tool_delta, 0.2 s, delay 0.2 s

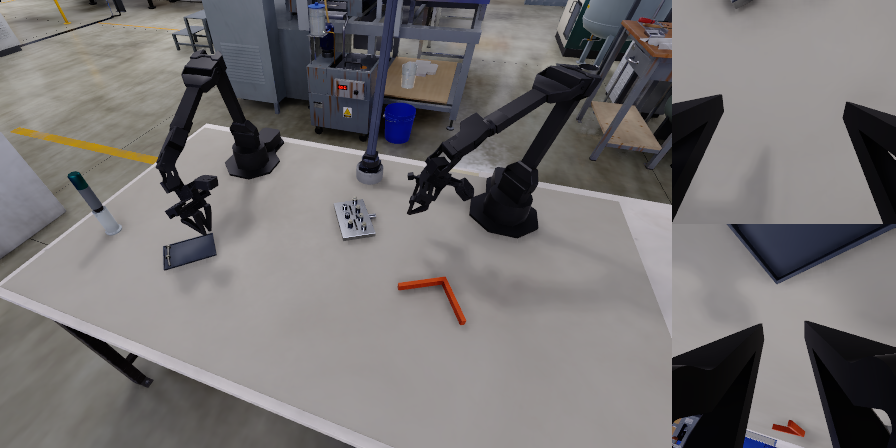R -387 660 644, 39 85 -36, 21 30 93, 22. L 211 625 698, -30 95 10, 34 1 94, 66. Camera 738, -1 71 71, 100 2 0

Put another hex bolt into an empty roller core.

R531484498504504530500
